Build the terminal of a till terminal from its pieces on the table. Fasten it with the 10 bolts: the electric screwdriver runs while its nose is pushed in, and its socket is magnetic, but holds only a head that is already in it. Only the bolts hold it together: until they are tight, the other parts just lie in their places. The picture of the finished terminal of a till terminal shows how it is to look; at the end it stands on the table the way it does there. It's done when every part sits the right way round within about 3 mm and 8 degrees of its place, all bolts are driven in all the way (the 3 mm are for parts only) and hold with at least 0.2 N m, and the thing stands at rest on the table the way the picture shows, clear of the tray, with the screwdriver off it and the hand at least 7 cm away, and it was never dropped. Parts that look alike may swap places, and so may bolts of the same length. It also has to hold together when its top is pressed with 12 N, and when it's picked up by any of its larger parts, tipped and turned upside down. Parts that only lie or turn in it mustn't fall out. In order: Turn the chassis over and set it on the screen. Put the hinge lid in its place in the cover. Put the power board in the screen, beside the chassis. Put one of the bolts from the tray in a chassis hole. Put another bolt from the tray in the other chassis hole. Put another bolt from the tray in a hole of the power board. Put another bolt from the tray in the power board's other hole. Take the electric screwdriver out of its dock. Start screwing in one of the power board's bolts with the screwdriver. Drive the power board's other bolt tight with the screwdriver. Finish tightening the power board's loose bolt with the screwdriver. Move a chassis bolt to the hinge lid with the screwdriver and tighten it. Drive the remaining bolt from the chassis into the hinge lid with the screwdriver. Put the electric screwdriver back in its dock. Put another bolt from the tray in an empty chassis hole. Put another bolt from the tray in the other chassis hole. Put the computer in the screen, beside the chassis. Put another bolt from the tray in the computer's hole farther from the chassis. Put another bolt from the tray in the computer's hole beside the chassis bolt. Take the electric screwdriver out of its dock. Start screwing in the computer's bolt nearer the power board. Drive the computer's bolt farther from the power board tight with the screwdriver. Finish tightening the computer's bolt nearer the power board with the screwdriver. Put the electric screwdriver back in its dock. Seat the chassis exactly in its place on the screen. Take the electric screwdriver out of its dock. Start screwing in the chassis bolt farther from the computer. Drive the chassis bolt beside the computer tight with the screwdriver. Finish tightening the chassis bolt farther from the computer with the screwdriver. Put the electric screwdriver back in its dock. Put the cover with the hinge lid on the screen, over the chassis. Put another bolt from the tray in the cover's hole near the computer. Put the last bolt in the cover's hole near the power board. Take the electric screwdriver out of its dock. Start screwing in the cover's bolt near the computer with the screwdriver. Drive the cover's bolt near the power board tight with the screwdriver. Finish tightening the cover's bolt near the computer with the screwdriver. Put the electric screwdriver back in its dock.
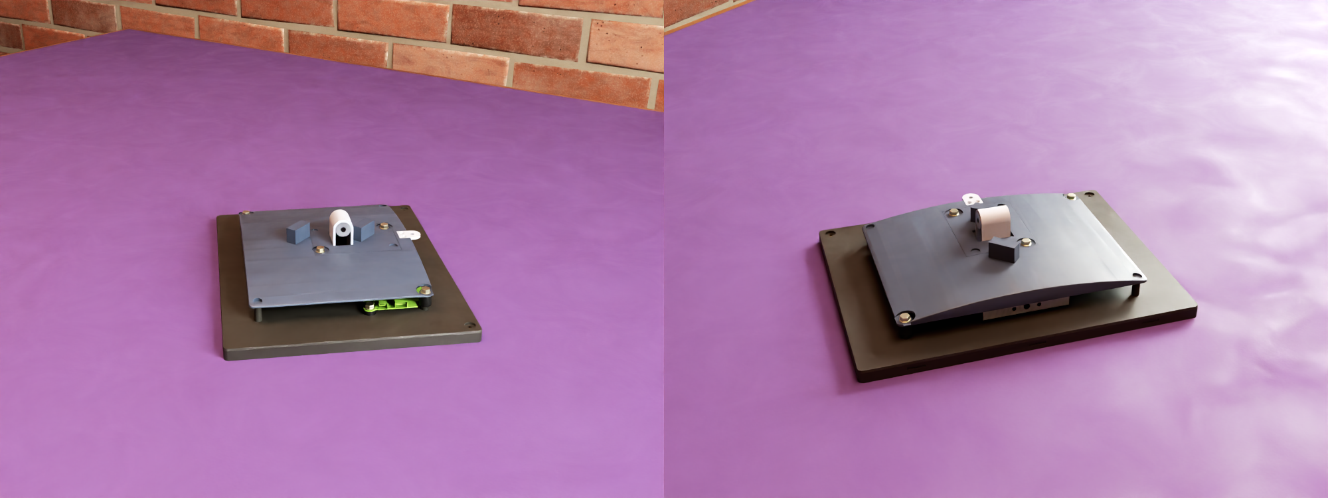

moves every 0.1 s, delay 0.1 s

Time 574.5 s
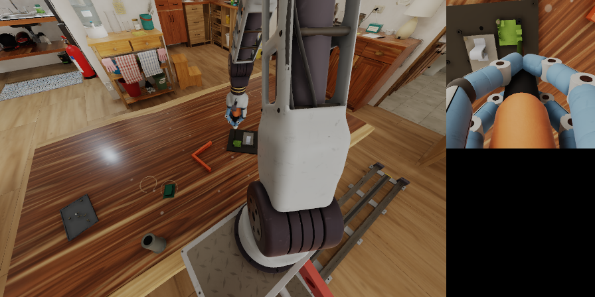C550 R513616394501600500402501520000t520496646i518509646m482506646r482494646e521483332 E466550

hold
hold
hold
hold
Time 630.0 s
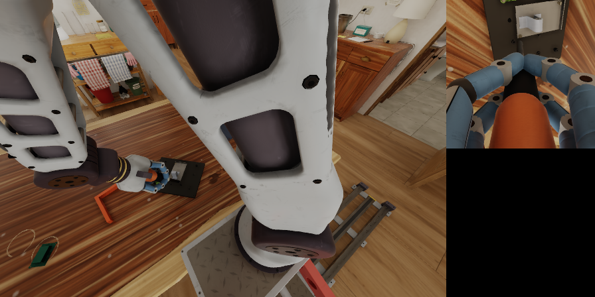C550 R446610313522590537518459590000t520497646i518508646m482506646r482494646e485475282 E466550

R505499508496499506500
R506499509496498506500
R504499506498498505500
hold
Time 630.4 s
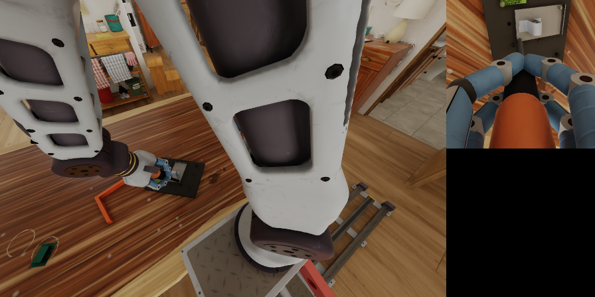C550 R447610316515593533519465592000t520497646i518508646m482506646r482494646e490473283 E466550

hold
hold
hold
R500499501
R500500501
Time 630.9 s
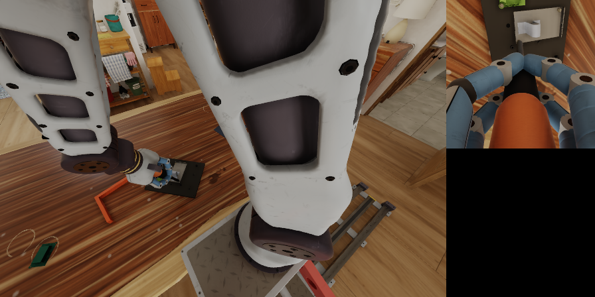C550 R448610317513594533519465592000t520497646i518508646m482506646r482494646e491473284 E466550

hold
hold
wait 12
R501500498
R502501497501498501500
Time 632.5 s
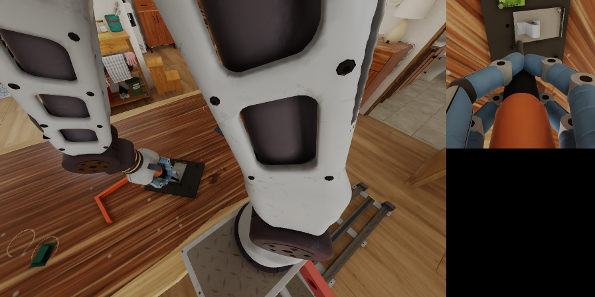C550 R448610317513594533519465592000t520497646i518508646m482506646r482494646e491473284 E466550

hold
hold
R499499499
hold
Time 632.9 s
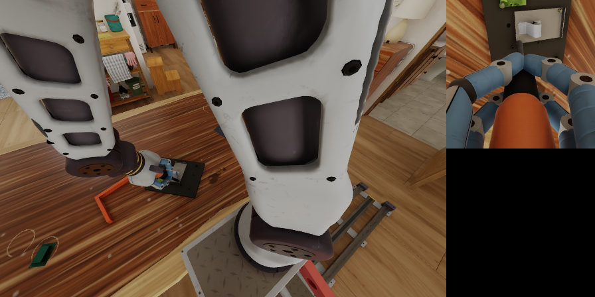C550 R448611316511593534517465592000t520497646i518508646m482506646r482494646e491473283 E466550

hold
R500499500
R500500500
R500501500
R500501500e501503500
hold
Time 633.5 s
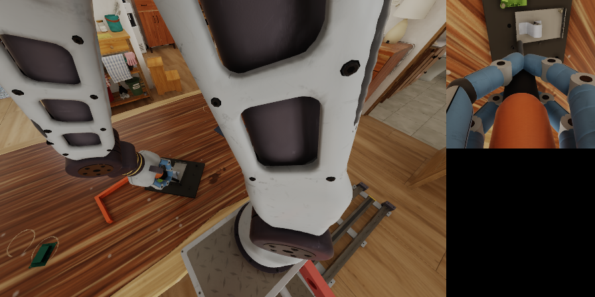C550 R448611316511593534517465592000t520497646i518508646m482506646r482494646e491473283 E466550

hold
hold
hold
hold
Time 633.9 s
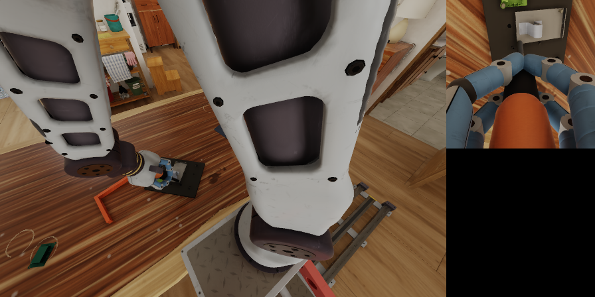C550 R448610316511593534517465592000t520497646i518508646m482506646r482494646e491472283 E466550

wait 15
R500499500501500500500
R501499499501499501500
R502499498501498501500
R502499499
hold
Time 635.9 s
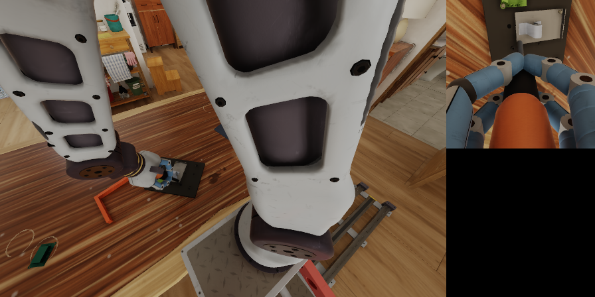C550 R449610315510593535516464592000t520497646i518508646m482506646r482494646e492472283 E466550

hold
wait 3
R500500500
hold
R500500500
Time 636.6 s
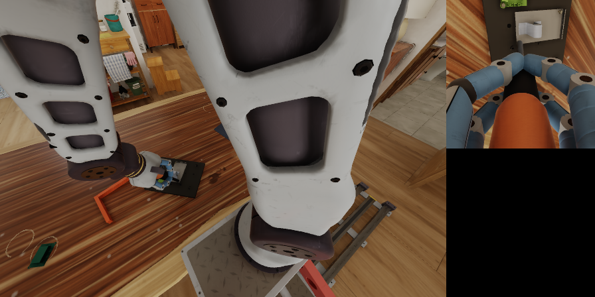C550 R449611316510593535516464592000t520497646i518508646m482506646r482494646e492472283 E466550

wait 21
R500501500
R500502500
hold
R500500499
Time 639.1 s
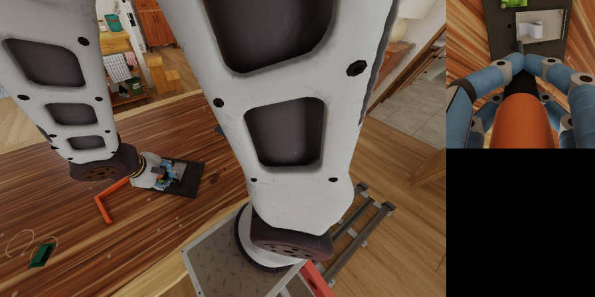C550 R449611316510593535516464592000t520497646i518508646m482506646r482494646e491473283 E466550

hold
hold
hold
hold
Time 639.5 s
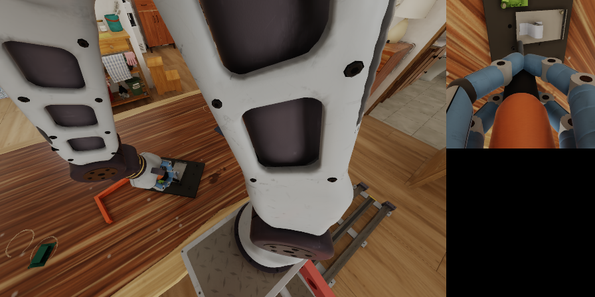C550 R449611315510593535516463592000t520497646i518508646m482506646r482494646e491473283 E466550

hold
hold
hold
R500500500
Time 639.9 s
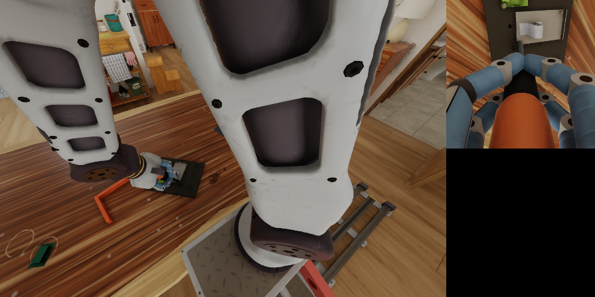C550 R449611315510593535516464592000t520497646i518508646m482506646r482494646e491473283 E466550

hold
hold
hold
hold
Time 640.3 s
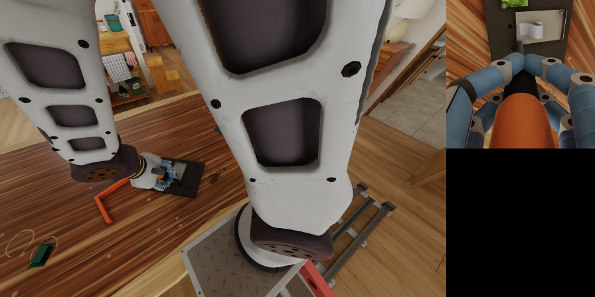C550 R449612316510593535516463592000t520497646i518508646m482506646r482494646e491473283 E466550

hold
hold
hold
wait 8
R500499501499500500500
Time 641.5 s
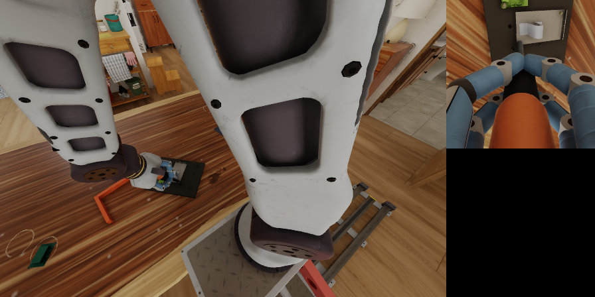C550 R449612316510593535516463592000t520497646i518508646m482506646r482494646e491473283 E466550

R500499503498500501500
R501498505497500501500
R502497506495500501500
R502496508494500501500
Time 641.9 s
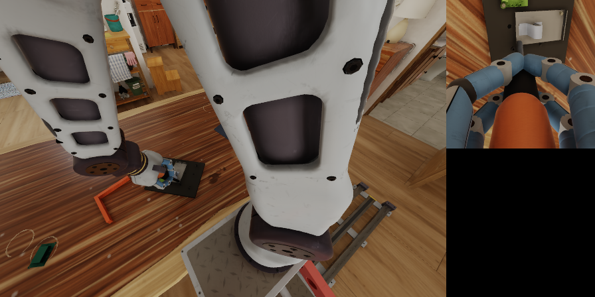C550 R449611317509595531516468593000t520497646i518508646m482506646r482494646e492472284 E466550

R502496509494500501500
R502496509493500502500
R502497510492500502500
R503497511492500502500
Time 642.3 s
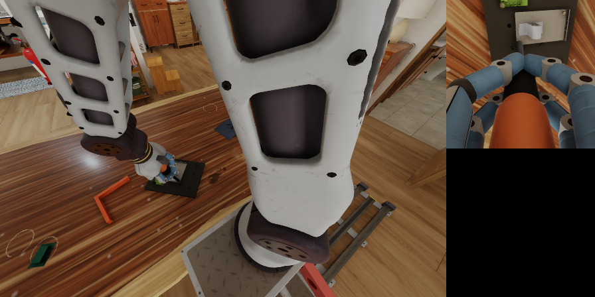C550 R450610321507598521517478596000t520497646i518508646m482506646r482494646e496471287 E466550

R503498510492500501500
R503498510493500501500
R502498510493500501500
R502499509493500502500
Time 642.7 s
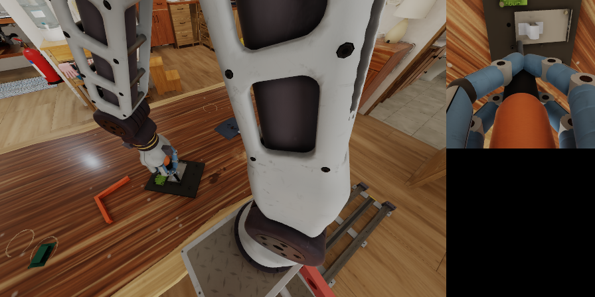C550 R451610325505599510517489598000t520497646i518508646m482506646r482494646e497471291 E466550

R501499508494500502500
R501499508495500501500
R500499507496500501500
R500499504497500501500
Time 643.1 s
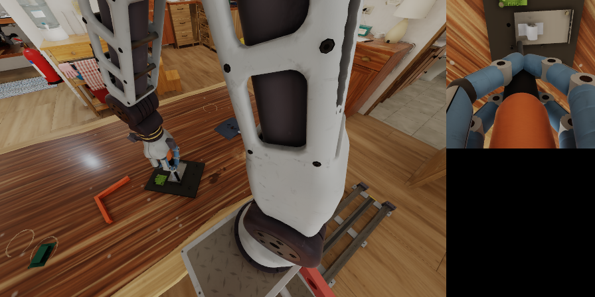C550 R452609328503600502518497598000t520497646i518508646m482506646r482494646e498472294 E466550

hold
hold
R500499500
hold
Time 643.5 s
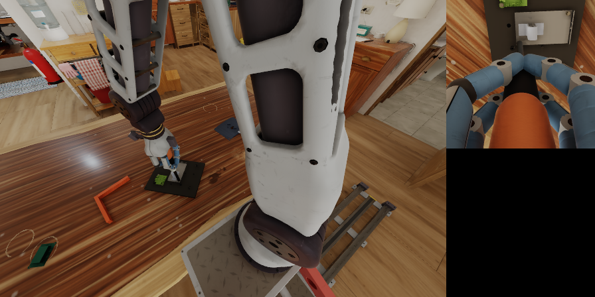C550 R451609328503600501518498598000t520497646i518508646m482506646r482494646e498472295 E466550

hold
hold
hold
hold
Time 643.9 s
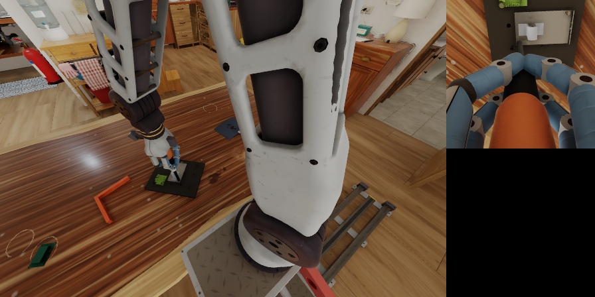C550 R451609328503600501518498598000t520497646i518508646m482506646r482494646e498472295 E466550

hold
hold
hold
hold
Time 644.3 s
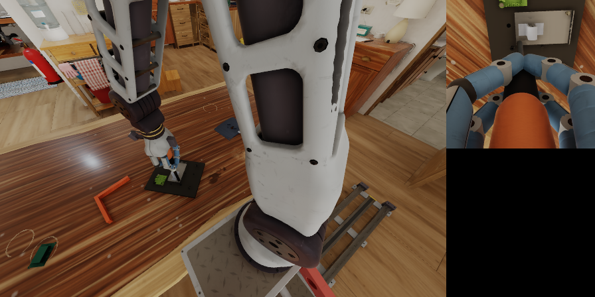C550 R451609328503600501518498598000t520497646i518508646m482506646r482494646e498472295 E466550

hold
hold
hold
hold
